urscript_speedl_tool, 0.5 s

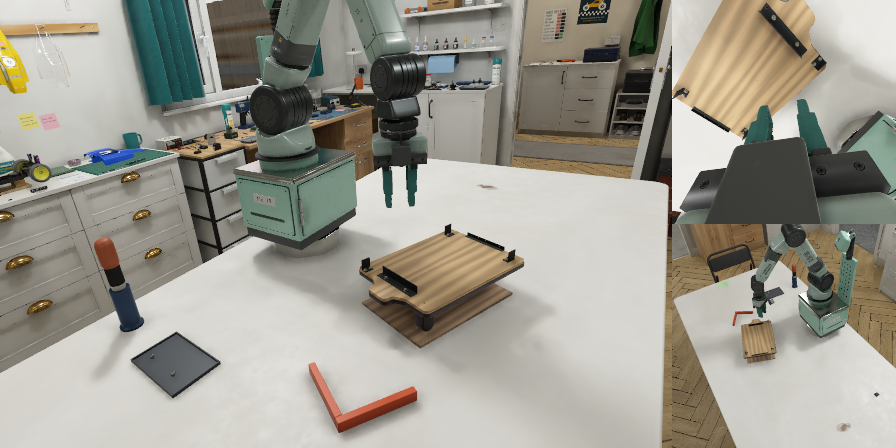R 100 289 736, 0 100 -1, -100 0 4, 32. Camera 517, -3 41 91, 100 8 0

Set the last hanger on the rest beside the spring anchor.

speedl(in_tool([-0.161, -0.164, 0.034, 0.00, 0.01, -0.36]), a=5)
rq_move(168)
